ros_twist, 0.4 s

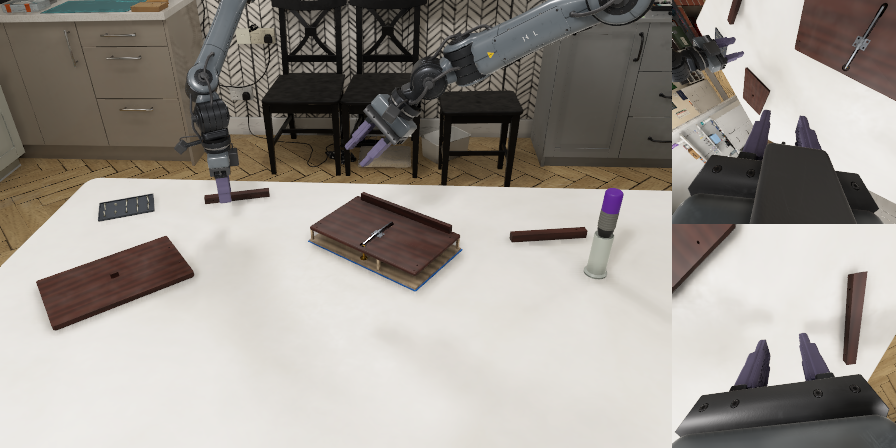R 316 -260 94, 0 0 -100, -46 -89 0, 42. L 153 85 277, 50 -44 -75, -15 81 -57, 38. Base. Camera 837 952 812, -49 -69 -54, -80 60 -5

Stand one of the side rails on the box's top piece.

right_twist: {linear: {x: 0.000, y: 0.000, z: 0.000}, angular: {x: 0.00, y: 0.00, z: 0.00}}
right_gripper: {position: 0.042}
left_twist: {linear: {x: 0.000, y: 0.000, z: 0.000}, angular: {x: 0.00, y: 0.00, z: 0.00}}
left_gripper: {position: 0.038}
cmd_vel: {linear: {x: 0.024, y: -0.100}, angular: {z: -0.025}}
